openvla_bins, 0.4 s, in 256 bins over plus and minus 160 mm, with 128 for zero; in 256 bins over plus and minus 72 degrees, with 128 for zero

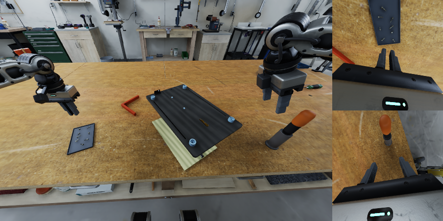R 356 -26 368, 40 73 55, -11 64 -76, 62. L -412 8 493, 0 74 67, -100 3 -4, 11. Base. Head -2 42. Camera 445, 0 -74 -67

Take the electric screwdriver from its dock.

181 141 117 130 140 127 144 128 128 128 128 128 128 26 128 128 128 128 128
